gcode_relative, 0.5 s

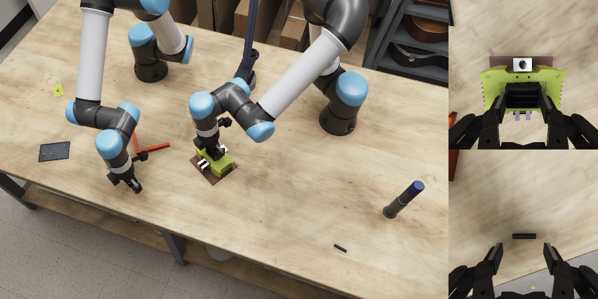R 614 -228 53, 0 0 -100, 44 90 0, 63. L 413 10 97, -4 8 -100, 50 87 5, 51. Camera 1011 281 1221, -47 -18 -86, -34 94 -1

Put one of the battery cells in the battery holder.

T2 G91 G1 X-0.6 Y0.8 Z-6.8 A-1.7 B-1.1 C0.0 S41.0
